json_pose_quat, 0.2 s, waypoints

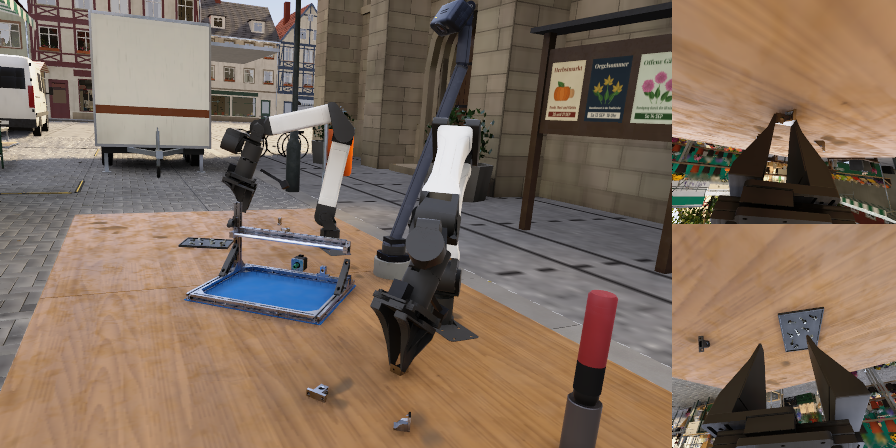R 306 -403 116, 32 -11 -94, 33 94 0, 56. L 247 467 17, 52 20 -83, -36 93 0, 21. Camera 655 1112 408, -39 -90 -21, -92 39 5
{"right": {"position": [0.306, -0.403, 0.116], "rotation": [0.170, 0.165, 0.971, -0.027], "gripper": 0.056}, "left": {"position": [0.247, 0.467, 0.017], "rotation": [0.287, -0.176, 0.940, 0.052], "gripper": 0.021}}

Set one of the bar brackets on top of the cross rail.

{"left": {"position": [0.246, 0.465, 0.017], "rotation": [0.284, -0.176, 0.941, 0.050], "gripper": 0.016}}
